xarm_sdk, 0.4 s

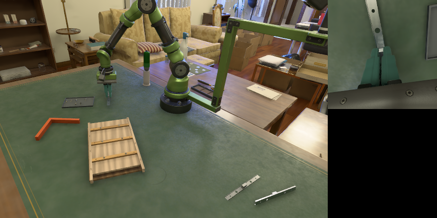R 246 -262 797, 0 0 -100, 85 -53 0, 7. Camera 721 629 1331, -60 -60 -53, -73 69 5
arm.set_servo_cartesian([245.6, -261.9, 797.4, -180.0, -0.2, 57.7])
arm.set_gripper_position(60)

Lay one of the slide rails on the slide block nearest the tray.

arm.set_servo_cartesian([285.9, -204.4, 841.4, -180.0, -0.2, 37.0])
arm.set_gripper_position(0)
